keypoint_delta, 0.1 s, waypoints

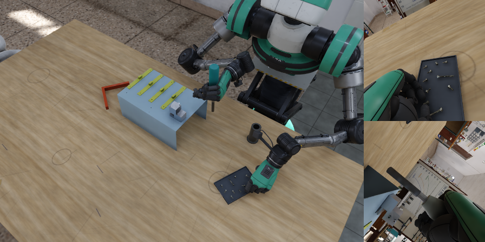R 46 778 744, -99 13 -4, 6 13 -99, 0, tips 16 48 121, 24 48 125, 5 38 119, -9 39 74, -21 37 72. L 246 1012 501, -19 97 12, 55 0 83, 2, tips 17 -34 106, 18 -60 108, 6 -43 75, -10 -40 66, -22 -39 59. Base. Camera 1013, -1 78 62, 100 1 0

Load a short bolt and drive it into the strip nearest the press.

R500498500500504500500504500t513531480i491475485m499494495r500501492l500502488 L501504500503500504498501497t500500500i500500500m500500500r500500500l500500500 B500500500
